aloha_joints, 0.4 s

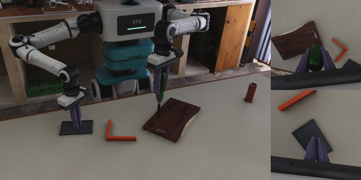R joints 19 79 -34 119 -105 81 5, 343 -381 39, 1 3 -100, 51 -86 -2, 7. L joints 99 -1 -87 65 -83 97 86, 494 -48 228, 0 0 -100, 34 -94 0, 32. Torso joints 337. Base. Camera 1269 -531 774, -77 37 -52, 42 91 2
[1.727, -0.014, -1.516, 1.133, -1.449, 1.684, 1.507, 0.25, 0.335, 1.384, -0.596, 2.084, -1.834, 1.414, 0.081, 0.06, 0.337, 0.000, 0.000, 0.000]

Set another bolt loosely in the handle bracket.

[1.729, -0.014, -1.515, 1.133, -1.449, 1.686, 1.508, 0.00, 0.311, 1.381, -0.559, 2.077, -1.804, 1.406, 0.758, 0.07, 0.337, 0.000, 0.000, 0.001]
